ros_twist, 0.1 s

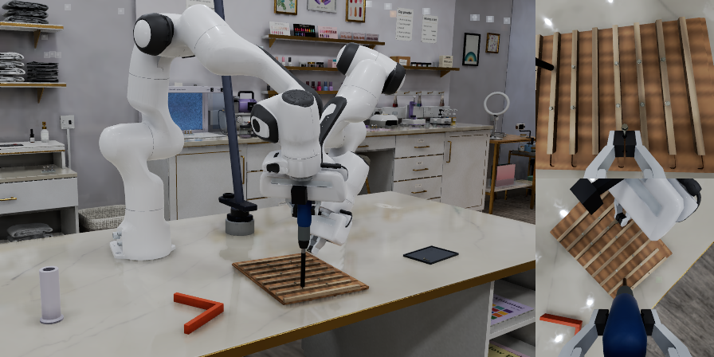R 567 -156 215, -22 26 -94, 76 65 0, 34. L 454 -36 67, -1 -53 -85, -98 17 -9, 2. Camera 1574 -923 509, -82 54 -17, 55 84 1

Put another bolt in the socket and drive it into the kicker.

right_twist: {linear: {x: 0.000, y: 0.000, z: 0.000}, angular: {x: 0.00, y: 0.00, z: 0.00}}
right_gripper: {position: 0.000}
left_twist: {linear: {x: 0.014, y: -0.161, z: -0.022}, angular: {x: -0.12, y: 0.25, z: 0.35}}
left_gripper: {position: 0.003}
